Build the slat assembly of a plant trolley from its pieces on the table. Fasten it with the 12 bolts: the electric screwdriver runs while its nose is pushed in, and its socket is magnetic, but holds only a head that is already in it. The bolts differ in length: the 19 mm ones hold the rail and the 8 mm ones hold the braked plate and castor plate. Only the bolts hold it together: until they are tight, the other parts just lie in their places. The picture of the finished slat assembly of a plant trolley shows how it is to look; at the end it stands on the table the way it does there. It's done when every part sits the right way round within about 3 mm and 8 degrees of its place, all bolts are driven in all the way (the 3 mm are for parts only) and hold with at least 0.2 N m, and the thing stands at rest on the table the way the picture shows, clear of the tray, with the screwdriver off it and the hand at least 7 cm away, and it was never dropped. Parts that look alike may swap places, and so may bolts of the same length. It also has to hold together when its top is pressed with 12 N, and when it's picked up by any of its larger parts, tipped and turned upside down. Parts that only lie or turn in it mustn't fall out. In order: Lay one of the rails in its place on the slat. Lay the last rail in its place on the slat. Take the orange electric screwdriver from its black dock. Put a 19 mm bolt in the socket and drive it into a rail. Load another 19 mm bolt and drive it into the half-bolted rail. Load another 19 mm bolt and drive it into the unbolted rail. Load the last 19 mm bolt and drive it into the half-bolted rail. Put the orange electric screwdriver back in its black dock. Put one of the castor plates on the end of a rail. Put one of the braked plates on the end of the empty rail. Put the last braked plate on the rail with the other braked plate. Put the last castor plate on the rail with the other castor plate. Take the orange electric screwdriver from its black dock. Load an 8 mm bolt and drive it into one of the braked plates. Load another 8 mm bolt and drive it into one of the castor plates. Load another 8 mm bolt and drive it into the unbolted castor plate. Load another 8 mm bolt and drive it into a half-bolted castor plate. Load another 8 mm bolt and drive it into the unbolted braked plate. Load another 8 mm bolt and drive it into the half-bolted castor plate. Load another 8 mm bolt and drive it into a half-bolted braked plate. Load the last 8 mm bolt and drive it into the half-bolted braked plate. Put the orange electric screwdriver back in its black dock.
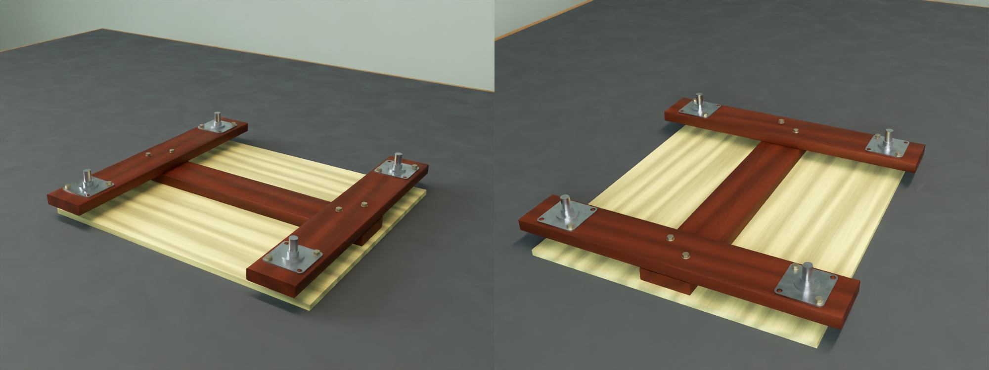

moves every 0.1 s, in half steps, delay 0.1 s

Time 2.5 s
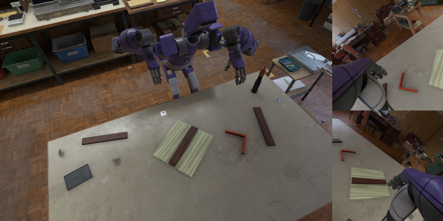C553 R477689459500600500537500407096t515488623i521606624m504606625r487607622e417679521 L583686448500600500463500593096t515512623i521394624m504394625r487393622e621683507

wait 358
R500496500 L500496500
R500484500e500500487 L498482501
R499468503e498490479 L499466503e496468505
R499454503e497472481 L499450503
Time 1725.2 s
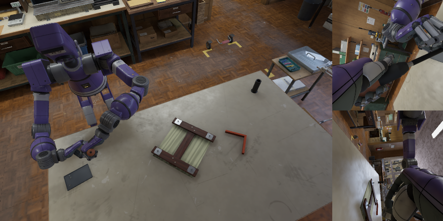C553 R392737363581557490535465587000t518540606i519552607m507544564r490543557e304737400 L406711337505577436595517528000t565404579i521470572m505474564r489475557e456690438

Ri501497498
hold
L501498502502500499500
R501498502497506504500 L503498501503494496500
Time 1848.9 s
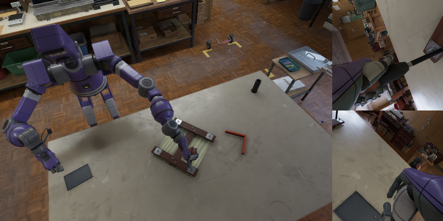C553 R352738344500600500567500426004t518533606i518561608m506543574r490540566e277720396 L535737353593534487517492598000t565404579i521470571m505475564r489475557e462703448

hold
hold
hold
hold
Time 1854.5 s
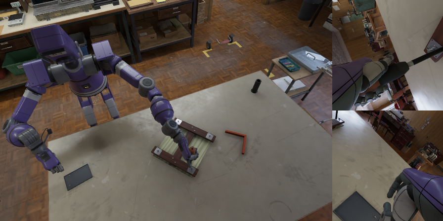C553 R353738344500600500567500426004t518533606i518561608m506543574r490540566e277720396 L535736353593533487517491598000t565404579i521470571m505475564r489475557e463703448

L498498501
L498496501
hold
hold
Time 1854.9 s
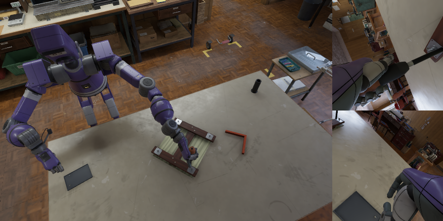C553 R353738344500600500567500426004t518533606i518561608m506543574r490540566e277720396 L535736353594533487517491598000t565404579i521470571m505475564r489475557e463703449

hold
L498494501
hold
hold
L498494501
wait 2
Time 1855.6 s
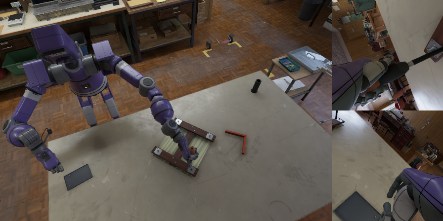C553 R353738344500600500567500426004t518533606i518561608m506543574r490540566e277720396 L535735353594533487517491598000t565404579i521470571m505475564r489475557e463703449

hold
L498496501
hold
L498494501
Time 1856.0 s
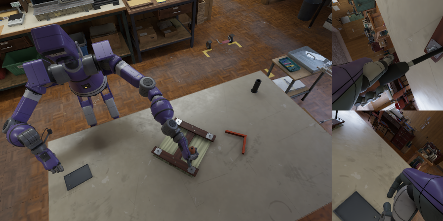C553 R353738344500600500567500426004t518533606i518561608m506543574r490540566e277720396 L535735353594532487517491598000t565404579i521470571m505475564r489475557e463703449

hold
L498494501
hold
hold
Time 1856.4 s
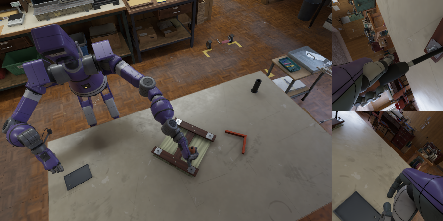C553 R353738344500600500567500426004t518533606i518561608m506543574r490540566e277720396 L535735353594532487517491598000t565404579i521470571m505475564r489475557e463703449

L498496501
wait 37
L496498502
L496500502
L498500501
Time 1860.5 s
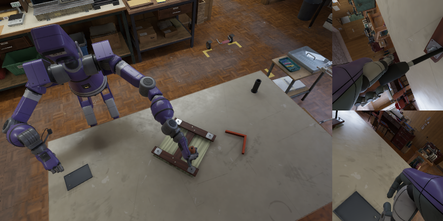C553 R353738344500600500567500426004t518533606i518561608m506543574r490540566e277720396 L535735353594532487517491598000t565404579i521470571m505475564r489475557e463703449

L498504501
hold
hold
L500500500
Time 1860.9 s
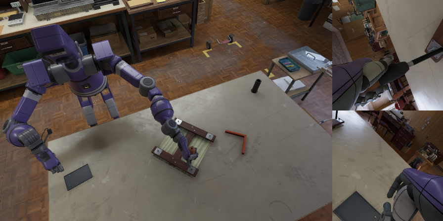C553 R353738344500600500567500426004t518533606i518561608m506543574r490540566e277720396 L535735353594533487517491598000t565404579i521470571m505475564r489475557e463703449

hold
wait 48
L501500502
hold
hold
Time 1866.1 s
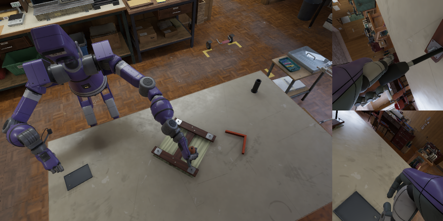C553 R352738344500600500567500426004t518533606i518561608m506543574r490540566e277720396 L535735353593533487517491598000t565404579i521470571m505475564r489475557e463703449

L500498500
hold
hold
L500498500
L500496500
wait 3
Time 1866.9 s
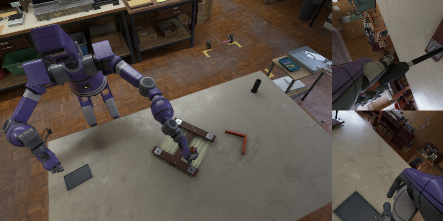C553 R353738344500600500567500426004t518533606i518561608m506543574r490540566e277720396 L535735353593533487517491598000t565404579i521470571m505475564r489475557e463703449

hold
hold
L498496501
hold
L500496500
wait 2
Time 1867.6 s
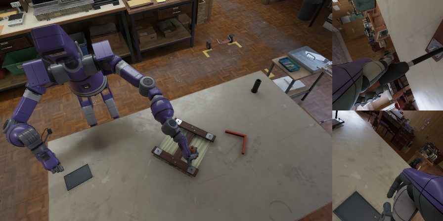C553 R353738344500600500567500426004t518533606i518561608m506543574r490540566e277720396 L535734353594533487517491598000t565404579i521470571m505475564r489475557e463702449

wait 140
R499504498 L500492500
R497512495 L500484500
R493524490504502498500 L497466499e509476504
R489538483504504495500 L497448499
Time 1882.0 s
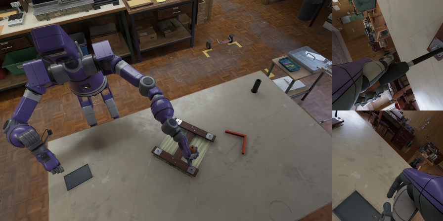C553 R352739343500600500567500426004t518533606i518561608m506543574r490540566e277720396 L535733353594533487517491598000t565404579i521470571m505475564r489475557e464702449

R484554474505504493500 L485428501501502502500
R479572468508504489500 L466420504501506502500
R477578465508506489500 L439430505501512502500
R479576464508506489500 L417454505501516502500
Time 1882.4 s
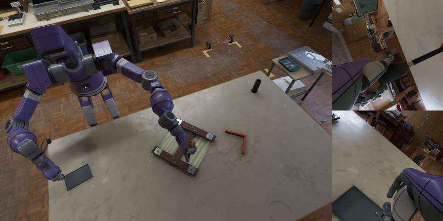C553 R349752337506600506565500424004t518533606i518561608m506543574r490540566e276724399 L530718353593533484520491598000t565404579i521470571m505475564r489475557e468695454

R482570466506506490500 L402472507498520501500
R485560472505504493500 L398482508498520501500e521494543
R485550476503504494500 L395484508501520502500
R488538481502502495500 L395482506501520502500
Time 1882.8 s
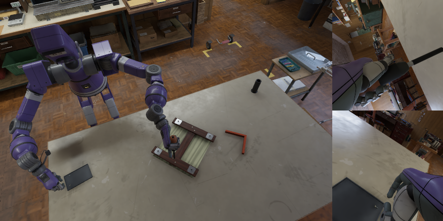C553 R345767331512599511562501422004t518533606i518561608m506543574r490540566e277728402 L510712355590533471534492594000t565404579i521470571m505475564r489475557e473693464

R492526489501502497500 L392482505501520502500
R495518491 L395486506501520502500
R497510495500500500500 L395488508501520502500
R499504498 L395488508499520503500e502494504
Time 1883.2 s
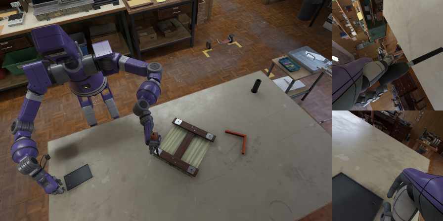C553 R344772328514598511561500421004t518533606i518561608m506543574r490540566e279730402 L487709355584533458547491588000t565404579i521470571m505475564r489475557e475692468

L393486507499520503500
L397486507500520500500
L396486505500520500500
L398484504501520502500e494490480
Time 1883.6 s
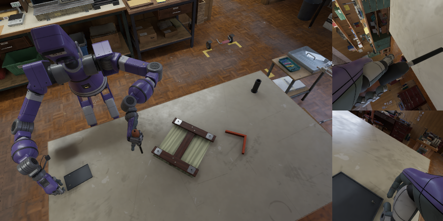C553 R344772328515598512561500421004t518533606i518561608m506543574r490540566e279730402 L465706357577533446560491580000t565404579i521470571m505475564r489475557e475692468

L408484505501518502500
L422486507501516502500
L436490507501514502500
L450492504501510502500
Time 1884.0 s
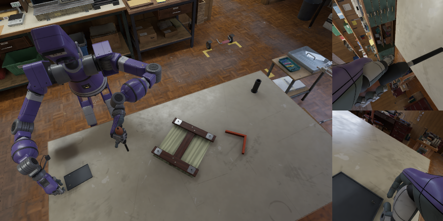C553 R344772328514598511561500421004t518533606i518561608m506543574r490540566e279731402 L446703358570533436569492571000t565404579i521470571m505475564r489475557e474691464

L465492503500508500500
L479494502
L488498502
L494500501501502502500
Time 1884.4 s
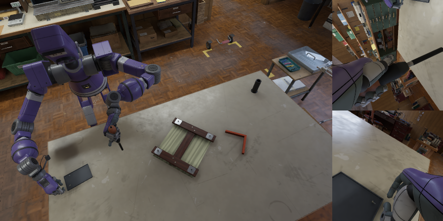C553 R344772328514598511561500421004t518533606i518561608m506543574r490540566e279731402 L439702358567533433573492568000t565404579i521470571m505475564r489475557e473690462

hold
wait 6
L500498500
hold
hold
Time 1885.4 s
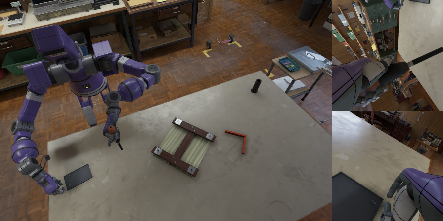C553 R344772328514598511561500421004t518533606i518561608m506543574r490540566e279731402 L438702358566533433573492568000t565404579i521470571m505475564r489475557e473690462

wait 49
R503502501i500499500
R507510505500498500500t500503499i500497499m500500499r500500499
R512518510500496500500t501506497i501494497m500500497r500500497
R513522511500494500500t500507497i501493497
R512522510500494500500t500504498i501496498m500500497r500500497
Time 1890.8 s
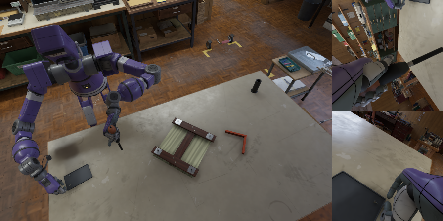C553 R345774329514598512562500422000t518535605i518558607m506543573r490540565e279731402 L438702358566533433573492568000t565404579i521470571m505475564r489475557e473690462

R508520507t500503499i500497499m500500497r500500497
R505518504t500503499i500498499m500500497r500500497
R503516501i500497499m500500497r500500497
R503512501t500503500m500500497r500501497
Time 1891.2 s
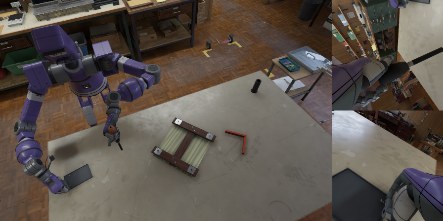C553 R347779331514598512565500424000t518540603i519553605m507543569r490540561e281733403 L438702358566533433573492568000t565404579i521470571m505475564r489475557e473690462

R506506503t500503500i500497500m500500497
R508502507t501504499i501496499m500500497r500501497
R509500509r500501498
R507500510t501505498i501496498m500501498r500501498
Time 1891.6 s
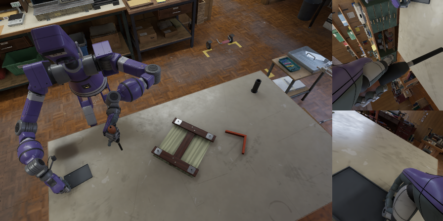C553 R348780331514598512565500424000t518541604i519553606m507543565r490541558e281734403 L438702358566533432573492568000t565404579i521470571m505475564r489475557e473690462

R507498510r500501499
R506498508m500501499
R508500507i500496498m500501499
R509502509
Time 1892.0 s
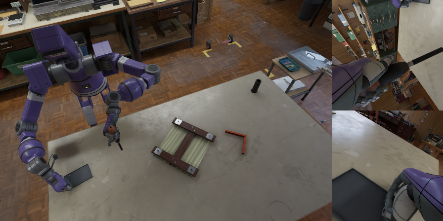C553 R350780333514598512565500424000t518541605i520552606m507544563r490543556e281735404 L438702358566533432573492568000t565404579i521470571m505475564r489475557e473690462

R511502508
R508502507i501496499
R508500507
R508498507
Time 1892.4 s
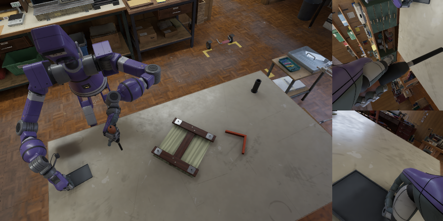C553 R352780335514598512565500424000t518541605i519552606m507545562r490543556e282735404 L438702358566533432573492568000t565404579i521470571m505475564r489475557e473690462

R505492504i500495498
R501486502
R497484499t501506497
R497488499t501505497i501496498m500500501
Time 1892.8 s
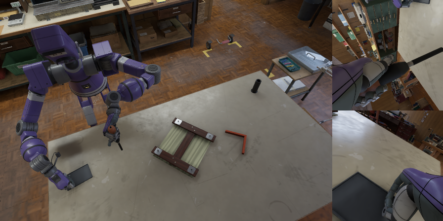C553 R353779336514598512565500424000t518541605i519552606m507545562r490543556e281735404 L438702358566533433573492568000t565404579i521470571m505475564r489475557e473690462

R497490499500504500500t500501499i500500499m500499504r500499503
R497492499500510500500t500497501i500504501m500497506r500499506
R496492500498516501500t500492502i499509501m500499510r500498509
R493492499499524503500t500492502i499508501r500498507
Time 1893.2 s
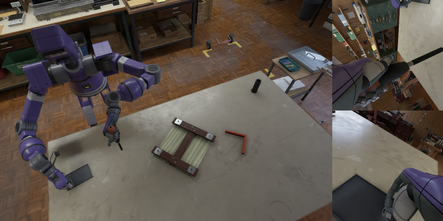C553 R352776335514598512562500421000t518541605i519553607m507544566r490542559e281735404 L438702358566533432573492568000t565404579i521470571m505475564r489475557e473690462

R491490500498530505500t500494500m499501506
R489490501498534505500
R490490498497536504500m500500501
R490488498497536504500
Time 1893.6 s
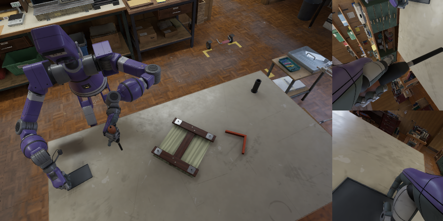C553 R350774335513599507544501410005t518533606i518561608m506543574r490540566e280736406 L438702358566533432573492568000t565404579i521470571m505475564r489475557e473690462

R490488498497536504500e508502503
R490490498498534505500
R492492497500530504500
R493494499500524504500
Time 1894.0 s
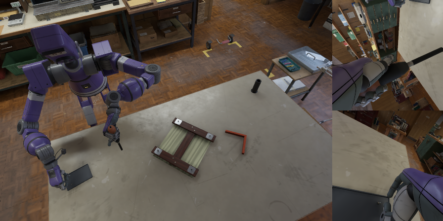C553 R348772334512599502518500402005t518533606i518561608m506543574r490540566e281737407 L438702358566533432573492568000t565404579i521470571m505475564r489475557e473690462

R496492500499520503500
R496494500499516503500
R496496500501510502500
R498496501
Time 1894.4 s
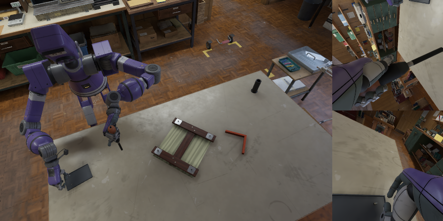C553 R347771334510599500503500400005t518533606i518561608m506543574r490540566e284738407 L438702358566533433573492568000t565404579i521470571m505475564r489475557e473690462

R500498500500502500500
R500498500
hold
hold
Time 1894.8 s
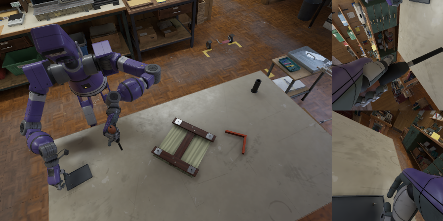C553 R346770334510599500500500400005t518533606i518561608m506543574r490540566e284738406 L438702358566533432573492568000t565404579i521470571m505475564r489475557e473690462

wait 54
R500496500
R500486500
R500480500500498500500
R499482498500492500500
R500488496499484498500
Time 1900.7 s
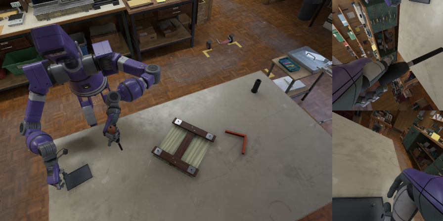C553 R346768334510599500501500400005t518533606i518561608m506543574r490540566e284738406 L438702358566533432573492568000t565404579i521470571m505475564r489475557e473690462

R502498495501476497500
R501506493501468497500
R501508493501464497500
R499508494500462496500
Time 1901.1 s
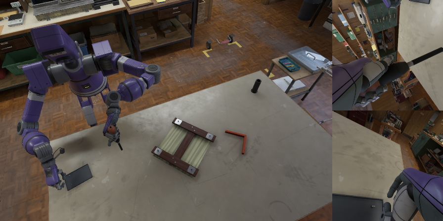C553 R347767333511599502518500402005t518533606i518561608m506543574r490540566e281735405 L438702358566533432573492568000t565404579i521470571m505475564r489475557e473690462

R502508495502462495500
R503508494503462496500
R503508492503462496500
R503508492503462496500
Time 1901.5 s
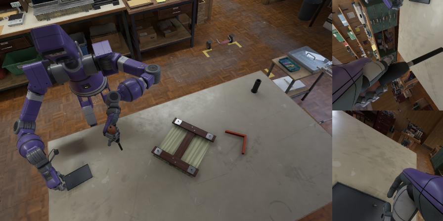C553 R347769332512599506542501409005t518533606i518561608m506543574r490540566e279733404 L438702358566533432573492568000t565404579i521470571m505475564r489475557e473690462

R501510493503462496500
R502508495501466497500
R502506495501470497500
R502504495501474497500
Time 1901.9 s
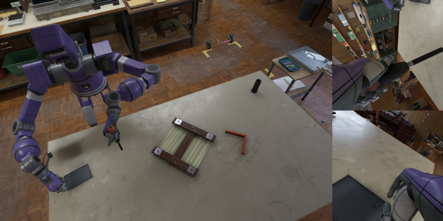C553 R348771331512599512565501424005t518533606i518561608m506543574r490540566e281730401 L438702358566533433573492568000t565404579i521470571m505475564r489475557e473690462

R503504496501480497500
R501504497502486499500
R501504497500492500500
R501502497500496500500
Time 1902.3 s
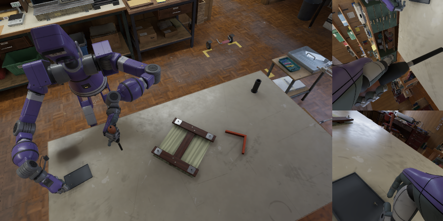C553 R348772330511598515578500438005t518533606i518561608m506543574r490540566e284729399 L438702358566533433573492568000t565404579i521470571m505475564r489475557e473690462

hold
hold
hold
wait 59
R501504502i500499500
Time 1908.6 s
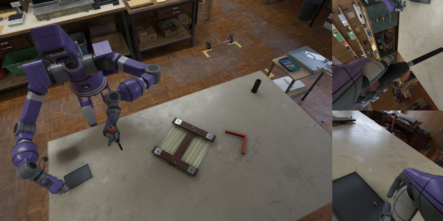C553 R348772330511598515579501439005t518533606i518561608m506543574r490540566e285729398 L438702358566533432573492568000t565404579i521470571m505475564r489475557e473690462

R503510505500504500500t500503499i500497499m500500499r500501499
R504516507500508500500t500505498i501495498m500500497r500500497
R505520509498512501500t500507497i501494497r500500497
R506522511500512500500t500504499i500496499m500500497r500500497
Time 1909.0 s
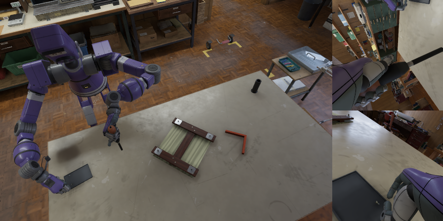C553 R349774331512598515577501436000t518536605i519558607m507543572r490540564e284730399 L438702358566533432573492568000t565404579i521470571m505475564r489475557e473690462

R506520508500508500500t500504499i500497499m500500497r500500497
R504518503500504500500i500497499m500500497r500500497
R501516502t500503499m500500497r500500497
R502514504t500503499i500497499m500500497r500501497
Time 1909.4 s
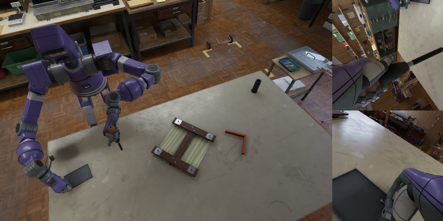C553 R350778332512598514573501432000t518540604i519554605m507543569r490540561e284733401 L438702358566533432573492568000t565404579i521470571m505475564r489475557e473690462

R503510505t500503500i500497500m500500497
R505506506m500500497r500501498
R505502506t501504499i501497499m500500497r500501498
R506500508t501505498i501496498m500501498
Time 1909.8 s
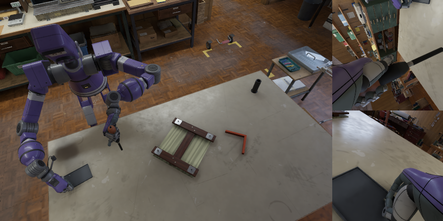C553 R351781333512598514573501432000t518541605i519553606m507544565r490541557e284734402 L438702358566533432573492568000t565404579i521470571m505475564r489475557e473690462

R506500508m500501498r500501499
R506500508m500501499r500501499
R506500508
R506500508
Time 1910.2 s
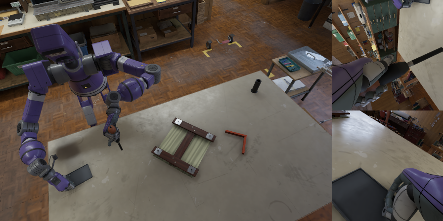C553 R352781335512598514573501432000t518542605i520553606m507545563r490543556e284734403 L438702358566533432573492568000t565404579i521470571m505475564r489475557e473690462

R508500507
R508500507
R506498508
R506498508
